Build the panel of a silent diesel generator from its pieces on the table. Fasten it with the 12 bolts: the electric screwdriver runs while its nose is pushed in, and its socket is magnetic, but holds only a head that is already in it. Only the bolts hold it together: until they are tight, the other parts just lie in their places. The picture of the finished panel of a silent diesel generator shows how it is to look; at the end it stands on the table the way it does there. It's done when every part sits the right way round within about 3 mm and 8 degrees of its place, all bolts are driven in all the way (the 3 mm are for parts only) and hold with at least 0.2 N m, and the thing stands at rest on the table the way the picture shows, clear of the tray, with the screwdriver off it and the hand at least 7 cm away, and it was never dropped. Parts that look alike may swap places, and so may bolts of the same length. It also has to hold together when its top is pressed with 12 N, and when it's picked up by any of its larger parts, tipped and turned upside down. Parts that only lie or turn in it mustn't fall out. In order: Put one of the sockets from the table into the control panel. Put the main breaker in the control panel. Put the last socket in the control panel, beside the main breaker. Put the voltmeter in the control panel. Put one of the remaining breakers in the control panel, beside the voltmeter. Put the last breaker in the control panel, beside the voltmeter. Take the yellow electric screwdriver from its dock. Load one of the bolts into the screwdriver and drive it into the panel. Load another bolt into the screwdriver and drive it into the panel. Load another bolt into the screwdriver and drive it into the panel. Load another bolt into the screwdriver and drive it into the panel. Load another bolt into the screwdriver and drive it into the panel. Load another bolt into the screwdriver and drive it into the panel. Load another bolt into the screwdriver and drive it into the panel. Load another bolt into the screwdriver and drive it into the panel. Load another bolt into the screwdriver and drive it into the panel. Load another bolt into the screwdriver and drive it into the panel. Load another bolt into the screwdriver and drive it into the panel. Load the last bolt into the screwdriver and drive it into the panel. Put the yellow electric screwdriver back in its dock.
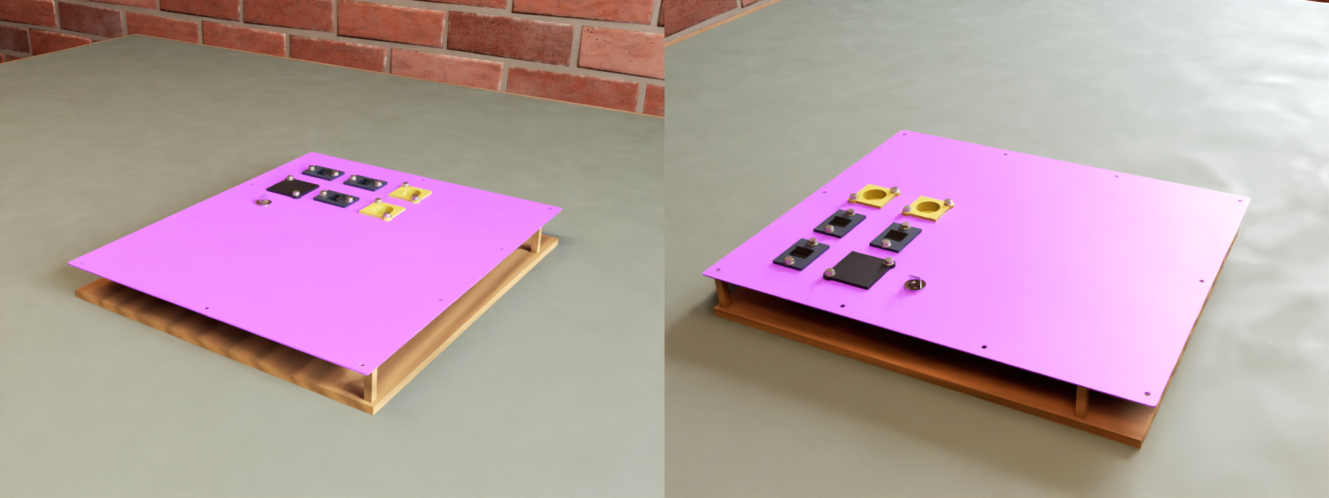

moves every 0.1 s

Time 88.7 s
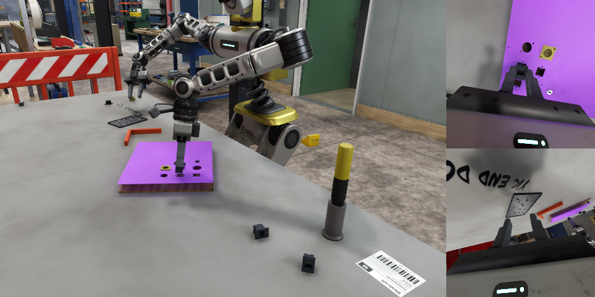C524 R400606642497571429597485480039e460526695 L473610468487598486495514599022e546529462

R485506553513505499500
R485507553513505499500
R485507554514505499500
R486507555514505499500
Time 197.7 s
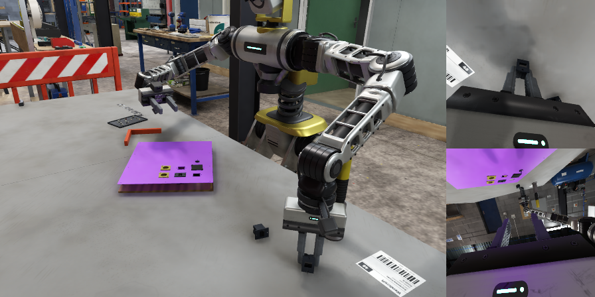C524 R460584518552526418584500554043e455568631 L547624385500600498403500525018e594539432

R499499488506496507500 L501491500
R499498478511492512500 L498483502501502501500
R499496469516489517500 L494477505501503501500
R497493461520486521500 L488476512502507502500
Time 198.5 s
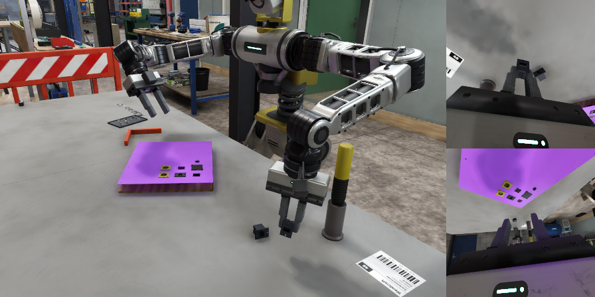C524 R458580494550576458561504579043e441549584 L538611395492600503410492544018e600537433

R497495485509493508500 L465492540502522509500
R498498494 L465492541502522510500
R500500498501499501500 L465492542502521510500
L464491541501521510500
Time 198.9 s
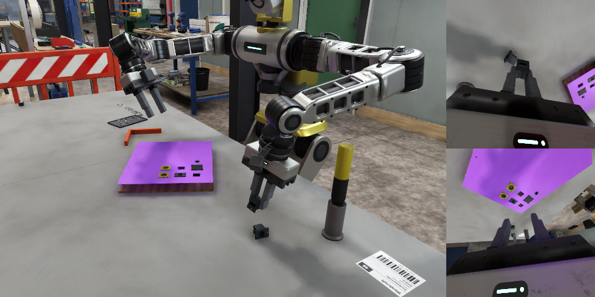C524 R456579489545585472553500585043e442544574 L521607415480597511434479572018e599537433

L464490541500521511500
L465490541500521511500
L465491540499520511500e486495496
Re500502500 L465491539499520512500
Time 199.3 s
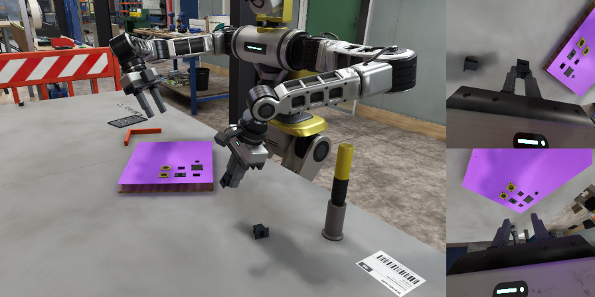C524 R457579488545585472553500585043e442544574 L507603432470594518462471588018e593536431

L465490539498520513500e482496496
R500500500 L465490539497520513500
L465488540496519513500
L466491541496519513500
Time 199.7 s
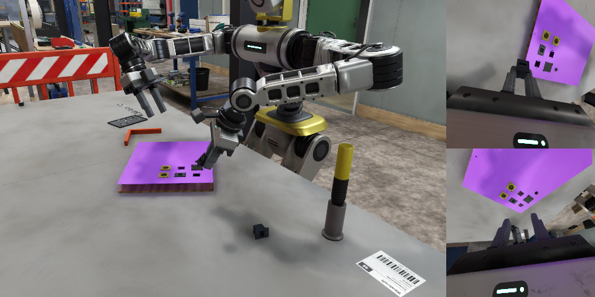C524 R457578488545585472553500585043e443544574 L492598449459588525495471596018e585535430

L464490541496519514500e472497497
Re500503500 L463491540496518514500
L463490538495517514500e467498500
L465491539494517514500
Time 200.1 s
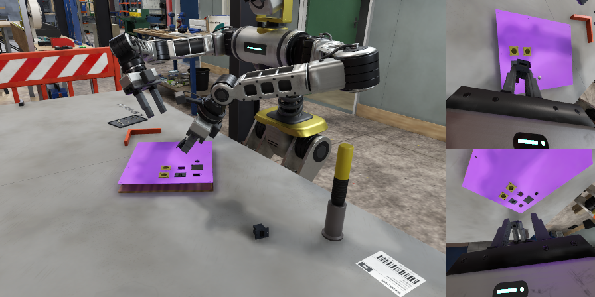C524 R456579489545585472553500585043e442545574 L478595465451581531523478595018e572535429

L466489540493517515500
L470491538494515514500
L474493532495512512500
L481494521496508509500
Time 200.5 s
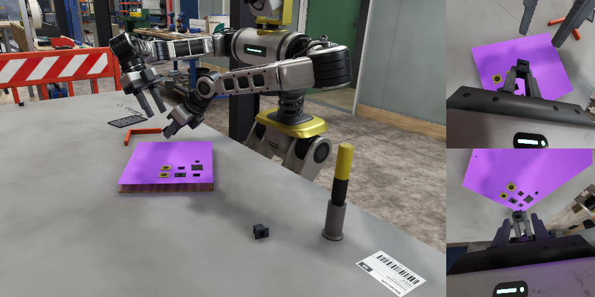C524 R456578488545585472553500585043e442545574 L465591481443574536547494588018e558535430

L489496512497505505500
L495498505499502502500
hold
hold
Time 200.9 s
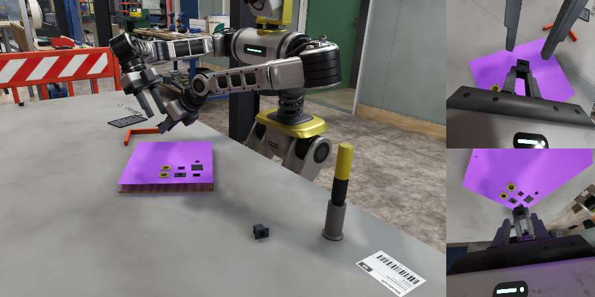C524 R456579488545585472553500585043e442546574 L460590486440571538553500585018e555535431

hold
hold
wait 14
R500500500500500500494
R501502500
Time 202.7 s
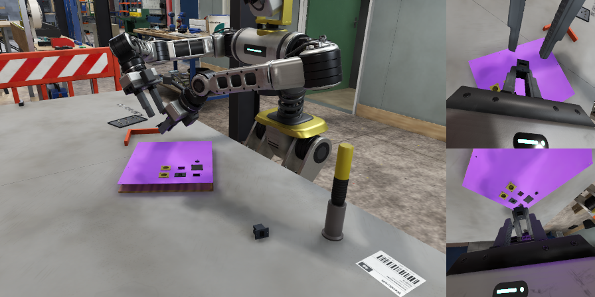C524 R456579488545585472553500585037e442546574 L461590486440571538553500585018e555535431

R502505499
R503509498500499500500
R504512497
R505512496
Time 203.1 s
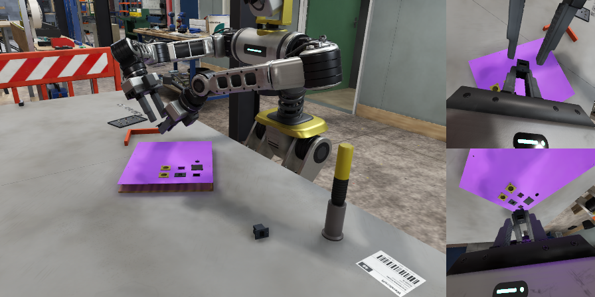C524 R458583488545585472553500585037e443547573 L461590486440571538553500585018e555535431

R506511496
R504508497
R502505499
hold
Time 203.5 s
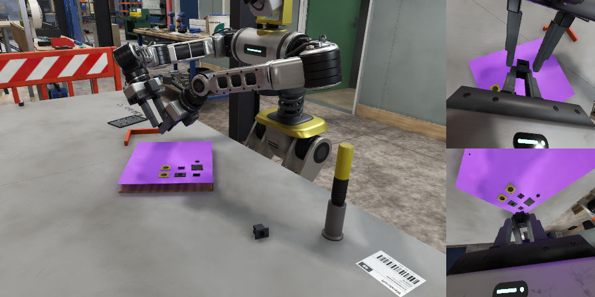C524 R459585486545585472553500585037e443549573 L461590486440571538553500585018e555535431

hold
hold
R500500500500500500484
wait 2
L500500500
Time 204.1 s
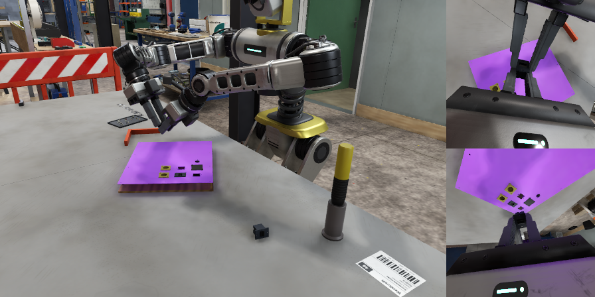C524 R459586487545585472553500585023e443549573 L461590486440571538553500585018e555535431

hold
hold
R500500500500500500490
R500500500500500500490
R500500500500500500490
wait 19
L500500500500500500517
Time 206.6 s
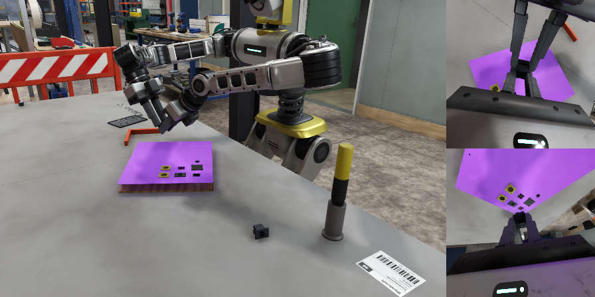C524 R459586487545585472553500585022e443549573 L461590486440571538553500585018e555535431

hold
hold
hold
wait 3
R499498501 L502498499
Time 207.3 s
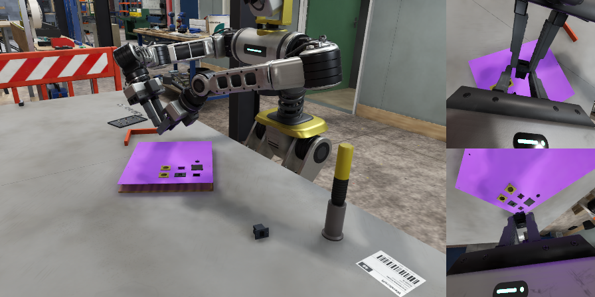C524 R459586487545585472553500585022e443549573 L461590486440571538553500585035e555535431

R498496501 L504495498
R497493502498497501500 L509492494501498499500e511493498
R498492501496492504500 L515490488502496497500
R500494500493485508500 L523494479505490491500
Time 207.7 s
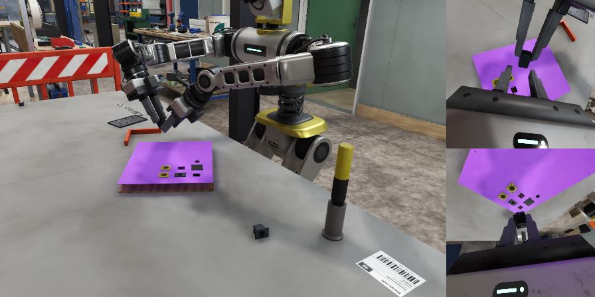C524 R458583487544586472546505589022e443548573 L466586482441572536549496587035e560533430

R504499497490478511500 L528500472509483485503
R507504494487471514500 L531508465511475480500
R510507493486466517500 L532515461512469477500
R511509493486463518500 L533518458512465476500e523497500
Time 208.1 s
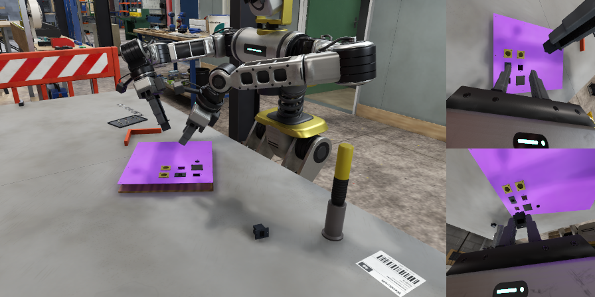C524 R461584485538589474507525596022e444547571 L477589469450581529515475596038e572532429

R511509492487462518500 L534519458511464477500
R511509492488462517500 L535518457509463478500
R512509492488462517500 L536517456508461479500
R512510493489462517500 L537518456506460481500e517499502
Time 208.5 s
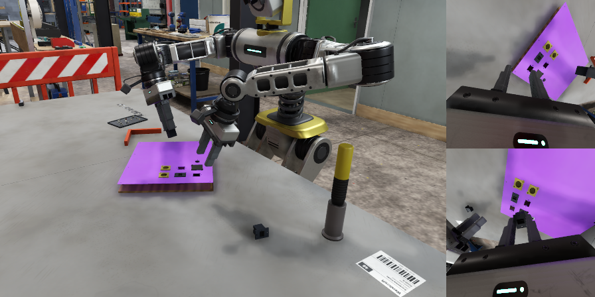C524 R466589481527593476442536573022e446548566 L494598448467593517447467578038e581533429

R511510493491461517500 L537520457504460482500
R511510492492460516500 L536519457502459483500
R511510492493460516500 L536519456500458483500
R511510493494461516500 L535517457498458485500
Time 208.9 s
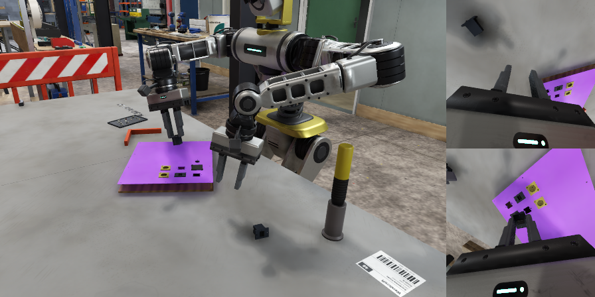C524 R470592479518596478408525530022e448547561 L507605432482598506409481538038e587533430

R511509493495460516500 L535516460497458487500
R511509493496459515500 L532515463496461489500e504500501
R511508493497459515500 L528513466495466491500
R511508492498460515500 L520509475495475494500
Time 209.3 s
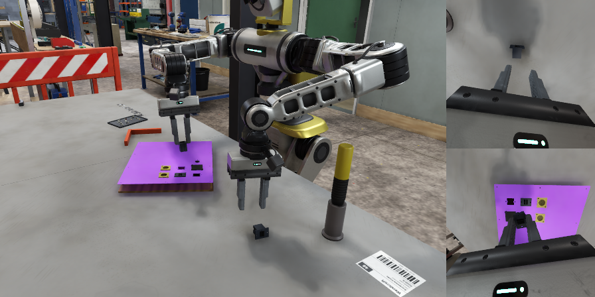C524 R476597475507598481407500464022e451546556 L522612414500600494402498478038e589534431

R511508492499459515500 L514506485496483496500
R511508492501459514500 L507503493498492498500
R511508493502459514500
R511509493502459514500
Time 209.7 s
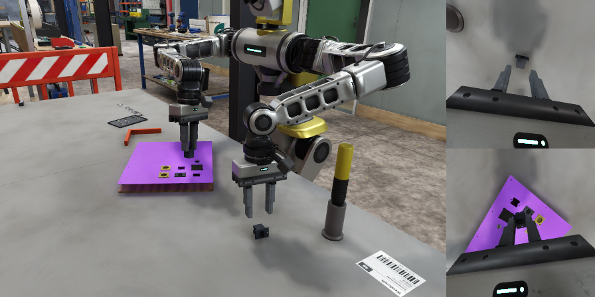C524 R480600472497599484445485418022e456544549 L524613411503600492405500468038e589534431

R510509493503459513500
R510510494504463512500
R509511494504468511500
R506513496503477508500
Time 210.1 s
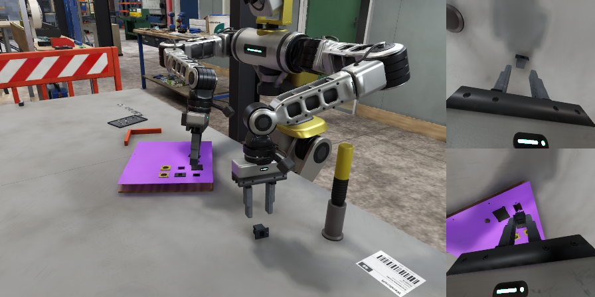C524 R484604469489598486491484402022e461543543 L524613411503600492405500468038e589534431

R504513497502486504500
R501512499501493502500
R501508500
R500505500
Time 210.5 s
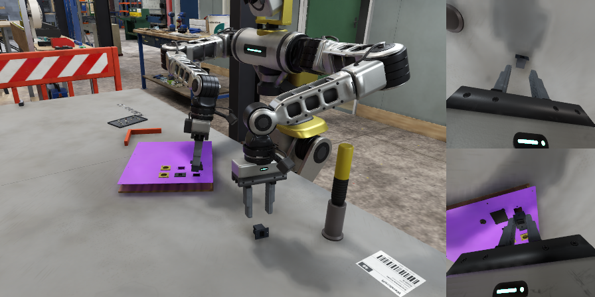C524 R485609469486598486505486401022e463545542 L524613411503600492405500468038e589534431

hold
R500500500
hold
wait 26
L500500500500499500494
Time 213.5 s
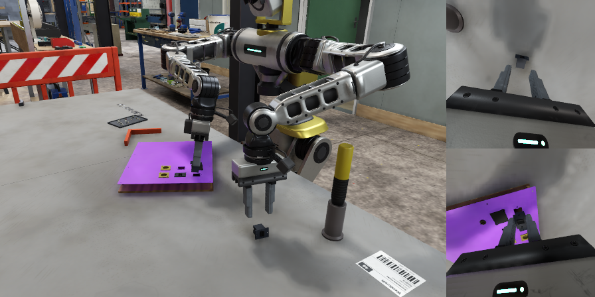C524 R485609469487598486505486401022e463545542 L524613411503600492405500468038e589534431

R500502500 L500502499
R501505500498499501500 L501504499
R501507500 L501508499
R500506500 L501512498
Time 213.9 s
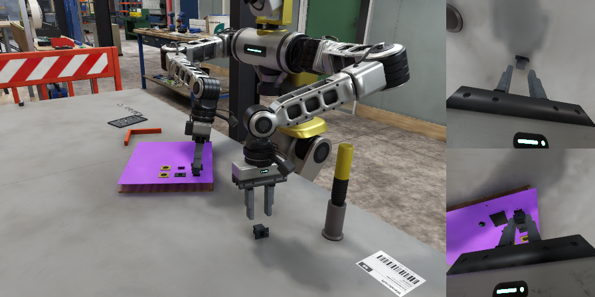C524 R485611469486598484506485401022e463546542 L524615411503600492406500467032e589535430

R500504500 L501516498
R500503500 L501517498
R501502501 L501515498
L501513499
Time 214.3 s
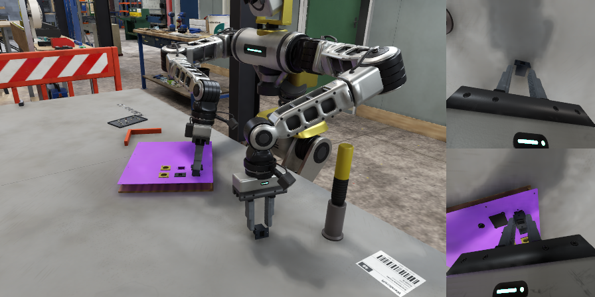C524 R485612469486598484506485401022e463547542 L525622410503600492406500467032e587536430

R501501502 L500509500
R501501502 L500506500
R502500502
L500501500501500499486
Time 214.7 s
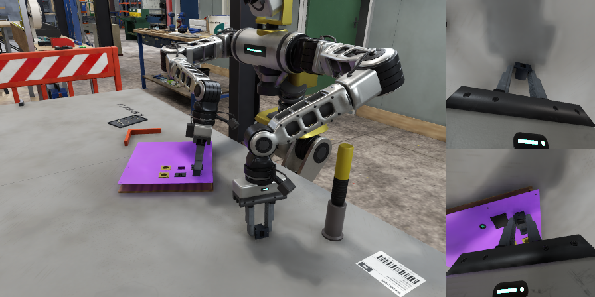C524 R486613469486598484506485401022e463547542 L525624410503600492405500467032e586537430

R501500501502500499500
R500501501504500496500 L500500500500500500500
R500501500505500495500
R500501500506500495500 L500500500500500500490
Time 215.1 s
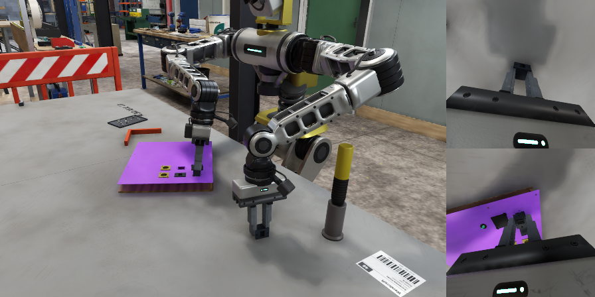C524 R486613469490599488505488401022e463547542 L525625410503600492406501467021e586537430

R500501500506500496500 L500500500500500500490
R500501500506500495500 L500500500500500500490
R500502499506500495500
R500503499506500495500
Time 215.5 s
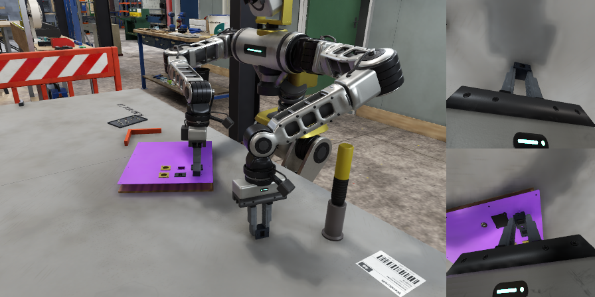C524 R485613469497600496504496400022e466548539 L525625410503600492406501467021e586537430

R500503499
hold
hold
R500499500500500499500
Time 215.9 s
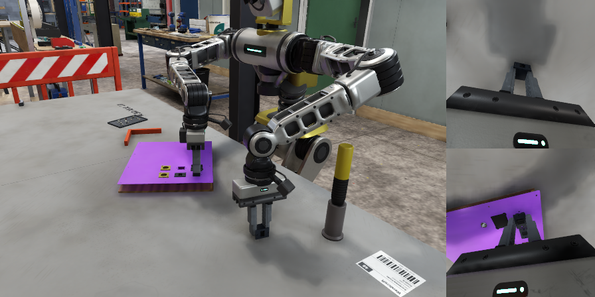C524 R485614468499600499504499400022e468549538 L525625410503600493406501467021e586537430

hold
hold
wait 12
R500501500
R500502501
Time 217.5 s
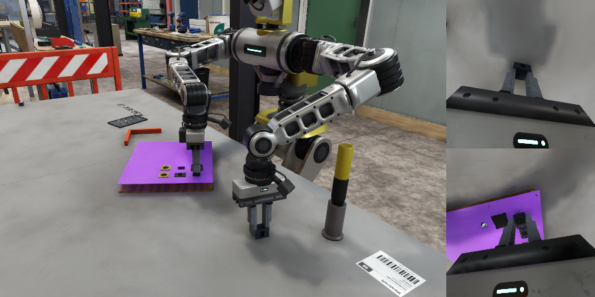C524 R485614468500600499504499400022e468549538 L525625410503600493406501467021e586537430

R500505501
R500506500501500499500
R500507500
R500507500
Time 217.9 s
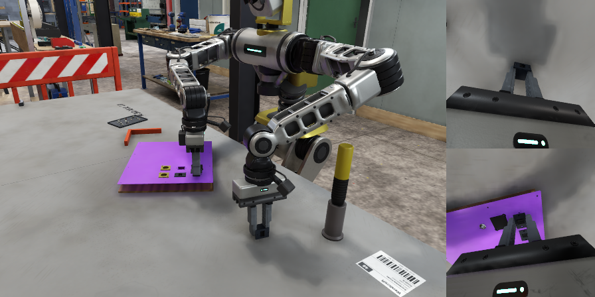C524 R485616469501600500504500400022e468551538 L525625410503600493406501467021e586537430

R500506500
R500504500500500499515
R500501500500500500508
R500500500500500500500
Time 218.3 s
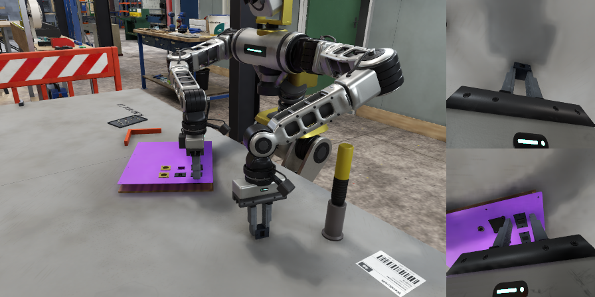C524 R485618469501600500504500400037e469552538 L525625410503600493406501467021e586537430

hold
hold
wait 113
R500497500 L500496500
R500492500 L500492501
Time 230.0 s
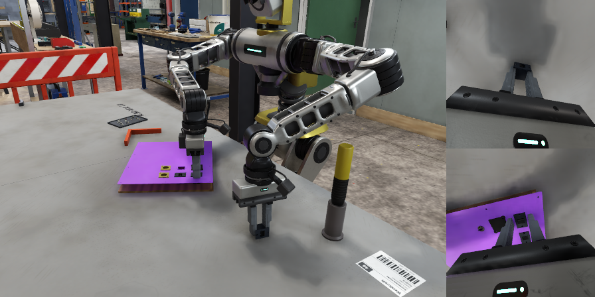C524 R485617468501600500504500400030e469551538 L525624410503600493406501467021e586537430

R499484503499499499500 L499485502501502500500
R497476506497498496513 L498479504502504500500
R493470514495497492500 L493476511504510500500
R490466522492495488500 L488477519507518501500
